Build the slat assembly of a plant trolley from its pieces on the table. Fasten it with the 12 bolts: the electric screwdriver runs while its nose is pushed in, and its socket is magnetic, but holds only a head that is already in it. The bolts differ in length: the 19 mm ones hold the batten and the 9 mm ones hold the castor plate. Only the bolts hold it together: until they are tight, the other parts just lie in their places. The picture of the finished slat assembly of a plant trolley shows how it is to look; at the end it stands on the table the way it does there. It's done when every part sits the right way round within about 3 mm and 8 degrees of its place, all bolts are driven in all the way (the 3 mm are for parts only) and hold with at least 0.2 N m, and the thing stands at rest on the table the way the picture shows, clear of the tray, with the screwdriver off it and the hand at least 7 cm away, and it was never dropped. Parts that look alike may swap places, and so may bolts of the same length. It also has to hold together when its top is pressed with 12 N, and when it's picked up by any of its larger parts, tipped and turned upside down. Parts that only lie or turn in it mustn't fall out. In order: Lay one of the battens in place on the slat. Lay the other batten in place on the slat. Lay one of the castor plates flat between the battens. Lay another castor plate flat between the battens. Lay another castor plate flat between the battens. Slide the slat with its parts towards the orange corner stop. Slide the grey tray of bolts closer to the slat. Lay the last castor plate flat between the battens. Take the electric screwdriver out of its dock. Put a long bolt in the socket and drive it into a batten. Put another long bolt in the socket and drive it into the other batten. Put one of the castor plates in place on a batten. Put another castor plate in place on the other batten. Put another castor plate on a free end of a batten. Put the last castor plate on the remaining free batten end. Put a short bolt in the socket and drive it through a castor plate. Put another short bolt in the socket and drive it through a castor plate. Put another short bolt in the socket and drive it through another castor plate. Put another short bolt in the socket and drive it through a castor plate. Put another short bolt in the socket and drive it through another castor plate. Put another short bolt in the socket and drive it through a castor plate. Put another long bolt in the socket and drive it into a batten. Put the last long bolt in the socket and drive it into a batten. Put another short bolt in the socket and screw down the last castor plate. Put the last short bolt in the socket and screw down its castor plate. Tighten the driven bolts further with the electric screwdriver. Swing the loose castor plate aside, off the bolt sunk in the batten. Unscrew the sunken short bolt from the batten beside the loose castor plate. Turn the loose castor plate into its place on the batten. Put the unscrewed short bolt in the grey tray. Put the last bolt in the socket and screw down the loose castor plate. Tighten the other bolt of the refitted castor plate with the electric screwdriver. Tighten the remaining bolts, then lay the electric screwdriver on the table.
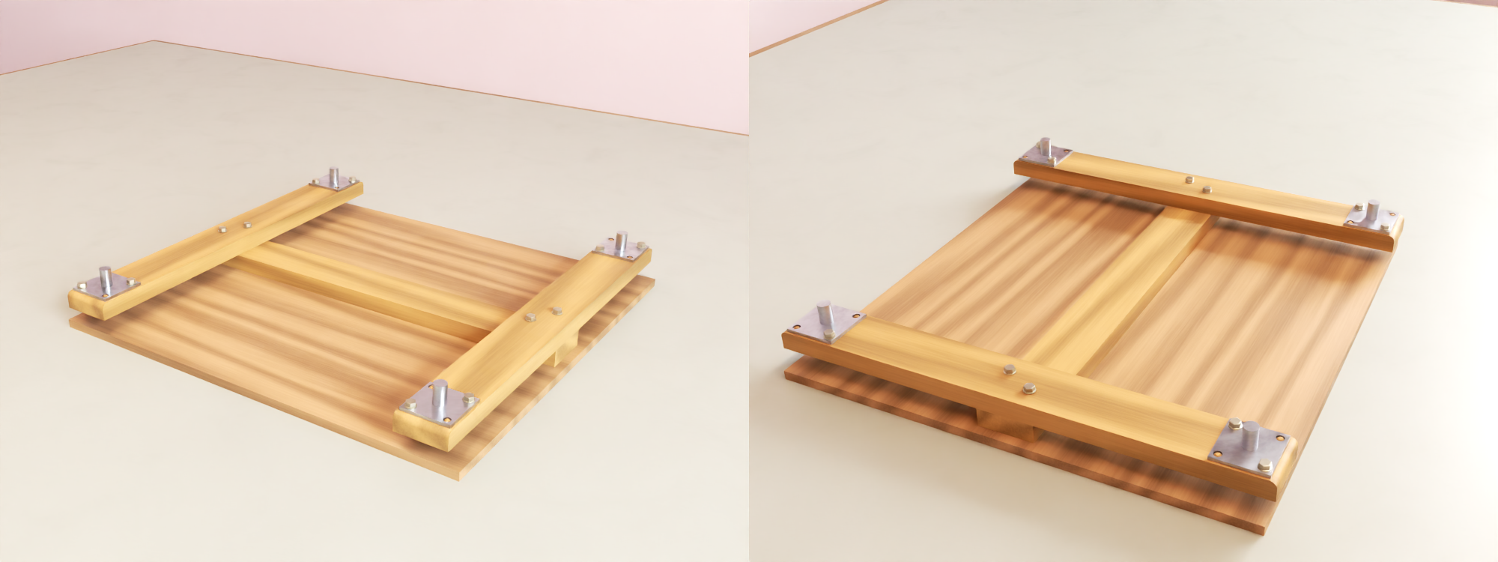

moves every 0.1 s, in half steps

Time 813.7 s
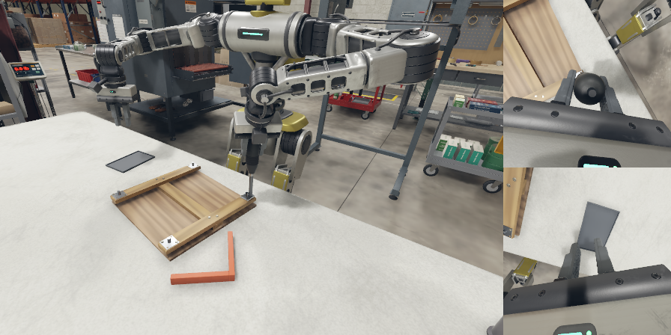C530 R397583462500600500400500501024e395523534 L505581411493590542599501516035e579514385

Re500506500 L507508500
L504508500
L503514502e497500498
L503516499
L504520498
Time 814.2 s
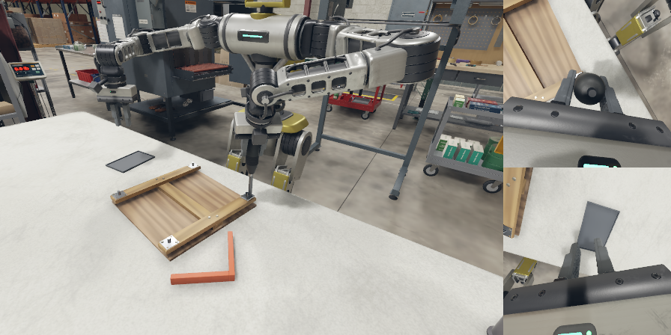C530 R396583462500600500400500501024e395524534 L504581411492590543599501516035e579514385

L507522497
hold
hold
L508522498
hold
